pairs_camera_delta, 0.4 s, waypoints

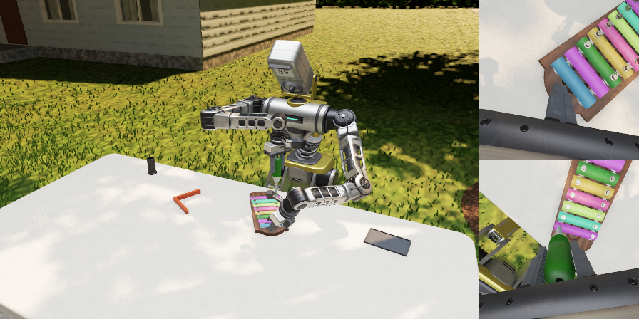R 159 37 1482, 1 90 43, -84 24 -48, 36. L 123 258 1326, -36 60 71, 72 -31 62, 0. Base. Camera 835, -2 -90 -43

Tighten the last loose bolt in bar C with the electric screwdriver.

R: position x=+0 y=+8 z=+3 rotation rx=-0.1 ry=+0.2 rz=-0.3 grip=-10 | L: position x=+0 y=+3 z=+2 rotation rx=+0.1 ry=+0.2 rz=-0.3 | base forward=+0 left=+0 turn_left=+0.0
